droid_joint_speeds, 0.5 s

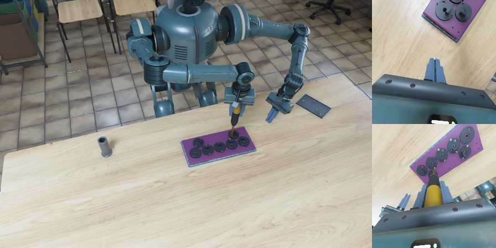R joints 105 1 -98 83 -73 84 -76, 422 78 202, -1 2 -100, -42 -91 -1, 30. L joints 43 76 -57 115 89 -62 143, 399 279 65, 15 -39 -91, -94 -34 0, 2. Torso joints 341. Base. Camera 1074 -352 1031, -61 20 -77, 31 95 1

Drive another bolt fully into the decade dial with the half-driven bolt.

[-0.11, -0.06, 0.24, -0.29, 0.14, -0.13, -0.18, 1.00, 0.00, 0.00, 0.00, 0.00, 0.00, 0.00, 0.00, 1.00, 0.000, 0.000, 0.000, 0.000]
